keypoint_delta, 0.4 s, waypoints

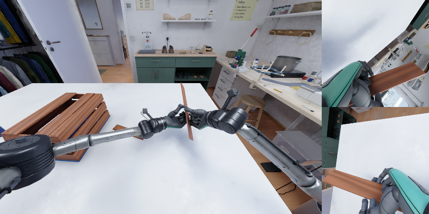R 122 326 401, -76 17 63, 49 79 37, 27, tips 16 19 107, 17 77 108, 6 45 63, -10 43 56, -21 42 51. L 127 315 417, 77 -58 27, -47 -80 -38, 31, tips 16 -15 108, 16 -79 108, 7 -43 74, -10 -40 66, -21 -39 60. Base. Head 0 23. Camera 1215, 0 59 80, 100 0 0

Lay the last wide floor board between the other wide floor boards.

R500500500507512505492489494t500505499i501493498m500500500r500499500l500499500 L502499500502503501497496498i500500500m500500500r500500500l500500500 B500500500
